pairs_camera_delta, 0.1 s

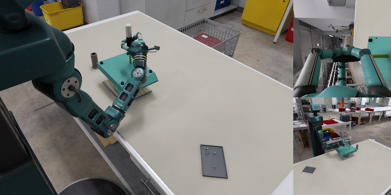R -74 -291 1144, -32 -61 73, -46 77 45, 16, tips 0 -8 143, 6 4 144, -28 16 153. Base. Camera 813, 1 -74 -67

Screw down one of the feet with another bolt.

position x=+1 y=-5 z=-1 rotation rx=-0.3 ry=+0.2 rz=-0.1 grip=-15 thumb thumb_x=+0 thumb_y=+5 thumb_z=-2 index index_x=-13 index_y=-7 index_z=-10 middle middle_x=+38 middle_y=-22 middle_z=-24 | base forward=+0 left=+0 turn_left=+0.0
